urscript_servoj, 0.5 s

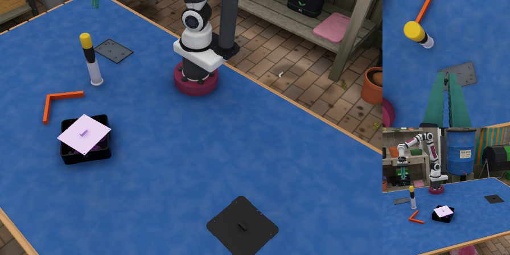R joints 70 6 106 -8 72 100, 164 -329 272, 21 -7 -98, -26 -97 1, 6. Camera 776 697 961, -47 -44 -77, -68 73 0
servoj([1.2197, 0.1066, 1.8457, -0.1474, 1.2489, 1.7492])
rq_move(236)

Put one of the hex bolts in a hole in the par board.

servoj([1.0922, 0.0249, 2.0136, 0.2955, 1.0924, 1.4378])
rq_move(255)
